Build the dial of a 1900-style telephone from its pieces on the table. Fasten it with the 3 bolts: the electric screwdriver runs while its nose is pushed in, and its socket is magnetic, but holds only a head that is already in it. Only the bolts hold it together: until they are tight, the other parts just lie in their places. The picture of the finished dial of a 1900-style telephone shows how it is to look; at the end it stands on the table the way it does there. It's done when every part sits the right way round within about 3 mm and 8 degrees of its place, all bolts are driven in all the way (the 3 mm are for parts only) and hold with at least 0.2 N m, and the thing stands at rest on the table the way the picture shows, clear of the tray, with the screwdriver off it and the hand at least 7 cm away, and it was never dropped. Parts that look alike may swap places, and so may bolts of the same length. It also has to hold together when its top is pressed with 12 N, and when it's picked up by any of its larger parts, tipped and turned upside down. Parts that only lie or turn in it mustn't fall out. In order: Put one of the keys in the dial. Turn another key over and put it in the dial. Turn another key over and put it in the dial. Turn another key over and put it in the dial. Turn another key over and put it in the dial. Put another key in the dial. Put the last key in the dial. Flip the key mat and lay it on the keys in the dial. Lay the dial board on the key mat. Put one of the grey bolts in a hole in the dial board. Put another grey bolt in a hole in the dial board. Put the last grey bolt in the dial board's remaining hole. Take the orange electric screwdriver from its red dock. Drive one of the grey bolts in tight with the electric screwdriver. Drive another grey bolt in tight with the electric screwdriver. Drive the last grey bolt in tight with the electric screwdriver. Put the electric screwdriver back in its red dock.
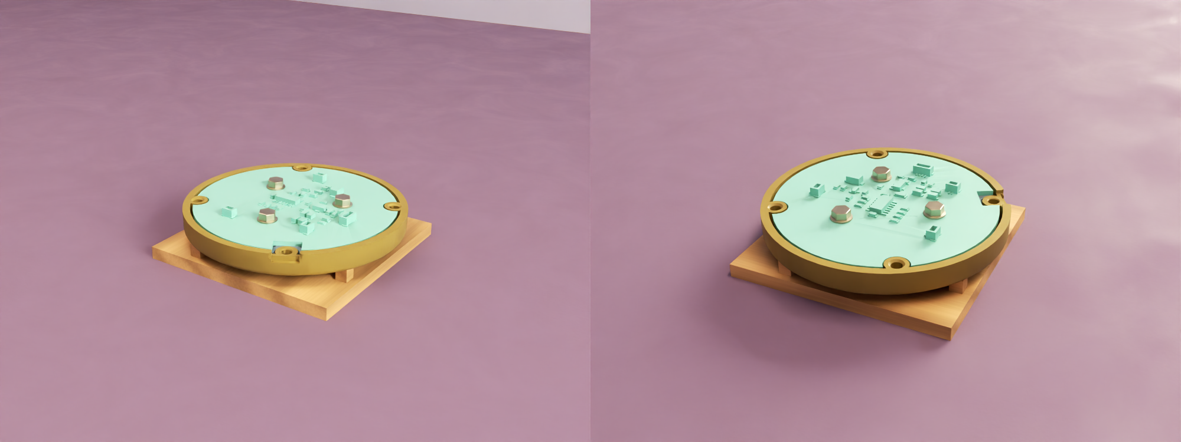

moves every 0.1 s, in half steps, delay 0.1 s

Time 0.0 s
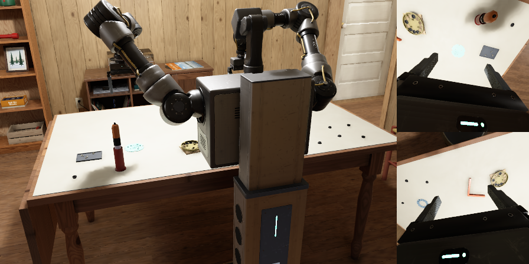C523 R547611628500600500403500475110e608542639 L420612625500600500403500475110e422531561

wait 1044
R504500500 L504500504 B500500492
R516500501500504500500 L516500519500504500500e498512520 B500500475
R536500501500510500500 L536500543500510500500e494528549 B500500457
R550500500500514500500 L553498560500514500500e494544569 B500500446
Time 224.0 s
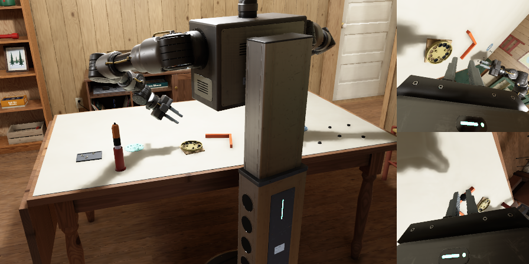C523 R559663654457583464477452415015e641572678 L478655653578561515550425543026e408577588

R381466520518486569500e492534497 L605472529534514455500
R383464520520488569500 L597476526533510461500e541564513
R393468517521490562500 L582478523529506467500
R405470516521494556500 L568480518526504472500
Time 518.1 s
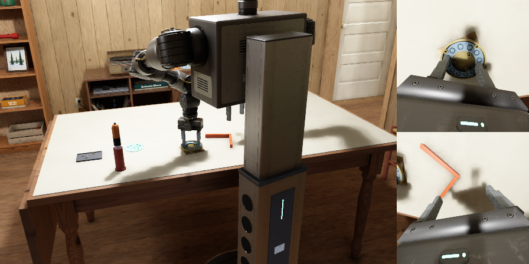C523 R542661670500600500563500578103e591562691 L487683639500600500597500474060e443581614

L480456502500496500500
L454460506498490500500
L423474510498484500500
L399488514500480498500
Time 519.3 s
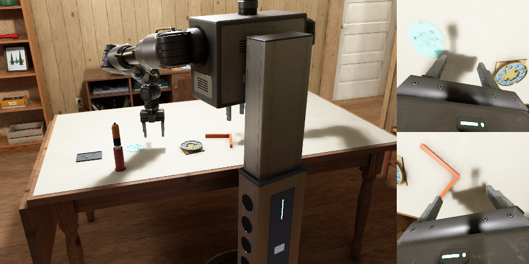C523 R542661670500600500563500578103e591562691 L441674646500600500600500507072e418571600

L405506512502482500500
L421516511502484500500
L441528509500488502500
L460534507500492502500
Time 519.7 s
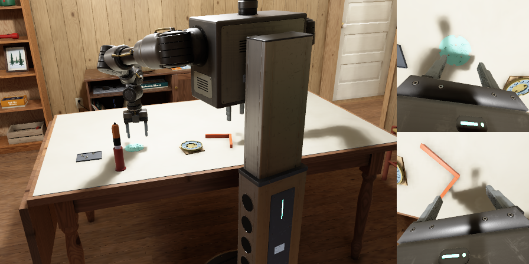C523 R542661670500600500563500578103e591562691 L421675649501600500598499520072e416572598

L482532503
L494526499
R500500498
L500504500
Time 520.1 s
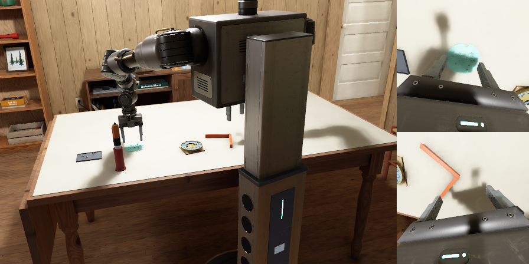C523 R542661670500600500563500578103e591562691 L416682649500600500597500523072e419577599

hold
hold
hold
hold
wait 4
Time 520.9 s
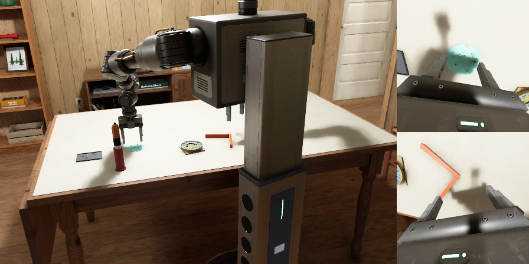C523 R542661670500600500563500578103e590562691 L416682650500600500597500523072e419577599

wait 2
L502506500
L504516498
L506524498
L504526500
L504522500
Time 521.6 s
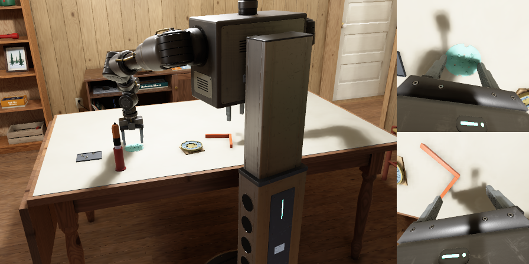C523 R542661670500600500563500578103e591562691 L417685649500600500597500523072e420579599

L502516500
L500508500
hold
hold
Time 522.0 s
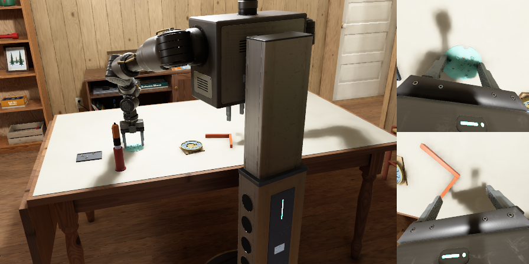C523 R542661670500600500563500578103e591562691 L417688649500600500597500523072e422582600

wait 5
L500502500
L500504500
L500504500500500500494
hold
hold
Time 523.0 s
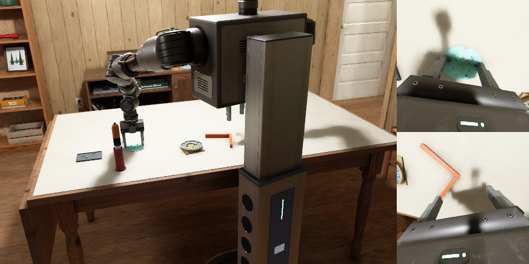C523 R542661670500600500563500578103e590562691 L417688649500600500597500523071e422582600

hold
L500504500500500500494
hold
hold
